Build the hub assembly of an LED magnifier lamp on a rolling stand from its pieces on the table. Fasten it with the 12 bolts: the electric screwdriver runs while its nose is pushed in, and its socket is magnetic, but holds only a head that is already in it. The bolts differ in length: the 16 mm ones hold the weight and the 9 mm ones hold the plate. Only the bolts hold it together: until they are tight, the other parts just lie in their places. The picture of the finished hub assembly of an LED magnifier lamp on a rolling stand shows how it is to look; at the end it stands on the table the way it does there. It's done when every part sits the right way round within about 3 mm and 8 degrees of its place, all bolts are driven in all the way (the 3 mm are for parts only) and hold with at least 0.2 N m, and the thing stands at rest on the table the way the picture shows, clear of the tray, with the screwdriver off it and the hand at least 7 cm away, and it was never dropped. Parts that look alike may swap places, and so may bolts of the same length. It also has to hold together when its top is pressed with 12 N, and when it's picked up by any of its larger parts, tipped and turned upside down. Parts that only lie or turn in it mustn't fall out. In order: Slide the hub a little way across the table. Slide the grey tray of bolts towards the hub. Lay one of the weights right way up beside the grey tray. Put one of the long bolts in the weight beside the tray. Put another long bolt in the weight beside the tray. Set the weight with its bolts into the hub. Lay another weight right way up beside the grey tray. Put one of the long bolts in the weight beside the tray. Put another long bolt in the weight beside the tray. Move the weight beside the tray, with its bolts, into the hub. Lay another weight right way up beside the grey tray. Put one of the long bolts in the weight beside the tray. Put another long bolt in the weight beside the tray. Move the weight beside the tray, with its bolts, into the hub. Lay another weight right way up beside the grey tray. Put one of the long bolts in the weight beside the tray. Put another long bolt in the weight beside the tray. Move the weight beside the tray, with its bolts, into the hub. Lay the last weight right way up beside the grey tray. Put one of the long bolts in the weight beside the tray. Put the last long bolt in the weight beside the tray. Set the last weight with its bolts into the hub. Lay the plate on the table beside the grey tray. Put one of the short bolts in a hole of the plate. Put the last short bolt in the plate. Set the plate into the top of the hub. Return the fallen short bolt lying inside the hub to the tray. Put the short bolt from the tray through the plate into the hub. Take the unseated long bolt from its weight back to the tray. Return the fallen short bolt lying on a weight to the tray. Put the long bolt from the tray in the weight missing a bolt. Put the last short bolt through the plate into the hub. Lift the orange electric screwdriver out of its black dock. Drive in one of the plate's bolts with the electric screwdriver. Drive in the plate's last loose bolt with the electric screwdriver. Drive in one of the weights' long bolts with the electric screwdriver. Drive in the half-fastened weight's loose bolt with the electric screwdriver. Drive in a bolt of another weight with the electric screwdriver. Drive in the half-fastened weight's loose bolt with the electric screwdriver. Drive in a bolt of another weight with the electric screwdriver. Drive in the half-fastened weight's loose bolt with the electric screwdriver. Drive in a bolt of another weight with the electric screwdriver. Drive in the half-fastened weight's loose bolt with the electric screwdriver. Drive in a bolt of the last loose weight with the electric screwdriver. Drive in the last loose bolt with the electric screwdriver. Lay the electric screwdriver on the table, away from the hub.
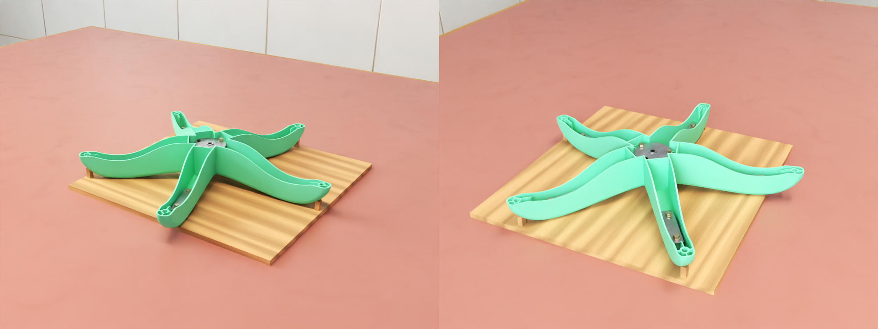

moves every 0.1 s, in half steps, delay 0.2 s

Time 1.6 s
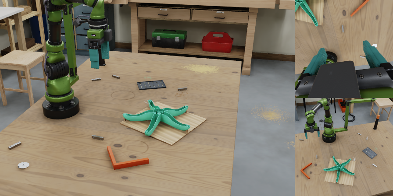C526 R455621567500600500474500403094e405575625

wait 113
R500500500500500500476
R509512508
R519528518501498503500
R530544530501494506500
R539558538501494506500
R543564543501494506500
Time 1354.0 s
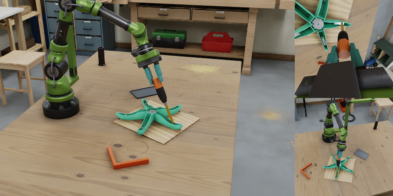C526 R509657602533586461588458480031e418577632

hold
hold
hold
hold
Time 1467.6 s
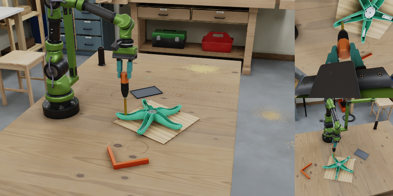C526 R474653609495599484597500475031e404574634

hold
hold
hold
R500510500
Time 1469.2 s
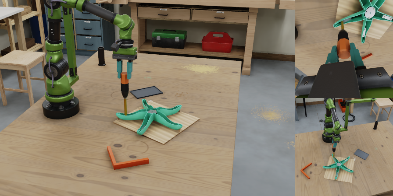C526 R474654609495599484597500475031e404574634

hold
hold
hold
R498510499
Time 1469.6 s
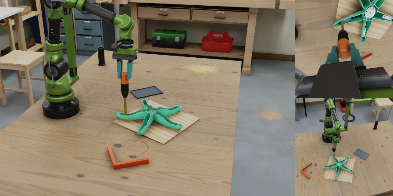C526 R474654609495599484597501475031e404574634

hold
hold
R500510500
hold
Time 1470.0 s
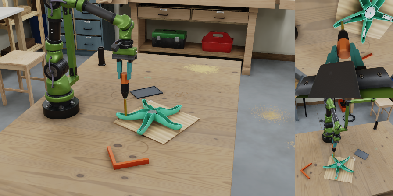C526 R474654609496599484597500475031e404574634

hold
R498510499
hold
hold
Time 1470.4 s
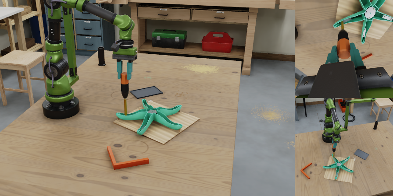C526 R474654609495599484597500475031e404574634

R500510500
R500512500
hold
R498514499
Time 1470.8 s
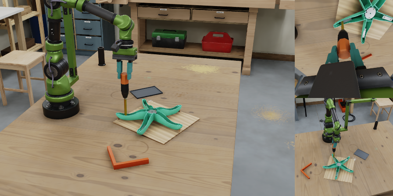C526 R474654609495599484597501476031e404574634

hold
hold
hold
hold
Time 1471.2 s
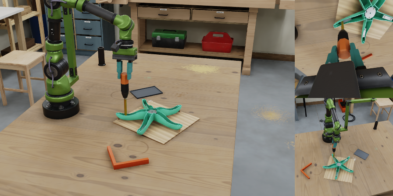C526 R474654609495599484597500475031e404574634

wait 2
R500508500
R500500500
R500496500
R500498500
